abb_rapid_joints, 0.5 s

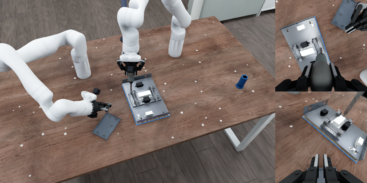R joints -50 68 -60 97 11 64 130, 424 -256 97, -32 70 -64, 75 60 28, 8. L joints 72 36 38 67 -22 83 -18, 388 -106 275, 1 -1 -100, -34 -94 1, 34. Camera 1131 -337 1096, -58 21 -78, 32 95 1
T_ROB_R: MoveAbsJ [-50.3,68.5,-60.3,97.4,11.4,63.6,129.8], vmax, fine, tool0;
T_ROB_R: g_MoveTo 8.1;
T_ROB_L: MoveAbsJ [72.2,36.2,37.6,67.2,-21.6,82.6,-17.9], vmax, fine, tool0;
T_ROB_L: g_MoveTo 34.2;

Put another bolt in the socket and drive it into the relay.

T_ROB_R: MoveAbsJ [-49.8,63.9,-65.3,104.0,25.7,52.1,143.1], vmax, fine, tool0;
T_ROB_R: g_MoveTo 9.0;
T_ROB_L: MoveAbsJ [69.9,29.1,37.5,88.6,-18.6,68.1,-9.4], vmax, fine, tool0;
T_ROB_L: g_MoveTo 0.2;
